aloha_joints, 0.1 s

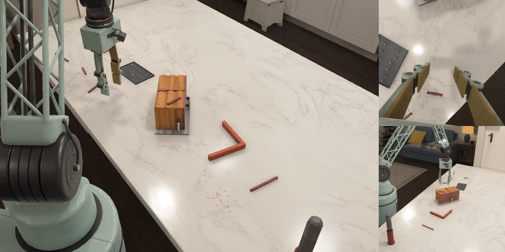R joints -14 32 123 0 25 -66, 630 153 64, 1 0 -100, -99 17 -1, 67. Torso joints 11. Base. Camera -384 -426 822, 73 20 -65, 26 -97 0
[-0.246, 0.552, 2.154, -0.008, 0.435, -1.150, 0.38, 0.011, 0.000, 0.000, 0.000]

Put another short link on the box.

[-0.274, 0.565, 2.133, -0.007, 0.442, -1.118, 0.38, 0.011, 0.000, 0.000, 0.000]
